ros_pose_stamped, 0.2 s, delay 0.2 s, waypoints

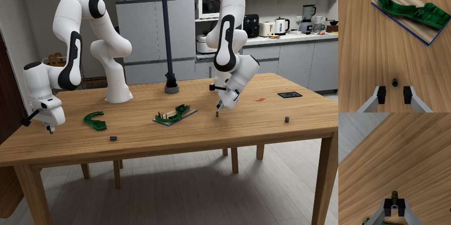R 591 -602 76, 1 0 -100, -60 -80 0, 11. L 487 197 53, -6 -57 -82, -99 10 0, 29. Camera 1608 -131 519, -92 6 -38, 9 99 -7
right_pose: {position: {x: 0.5910, y: -0.6016, z: 0.0765}, orientation: {x: -0.949, y: 0.314, z: -0.005, w: 0.001}}
right_gripper: {position: 0.0109}
left_pose: {position: {x: 0.4867, y: 0.1974, z: 0.0529}, orientation: {x: 0.639, y: -0.707, z: 0.202, w: 0.224}}
left_gripper: {position: 0.0289}

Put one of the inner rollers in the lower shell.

right_pose: {position: {x: 0.5691, y: -0.5095, z: 0.0865}, orientation: {x: -0.977, y: 0.211, z: -0.001, w: 0.002}}
right_gripper: {position: 0.0000}
left_pose: {position: {x: 0.4871, y: 0.1974, z: 0.0538}, orientation: {x: 0.641, y: -0.706, z: 0.202, w: 0.222}}
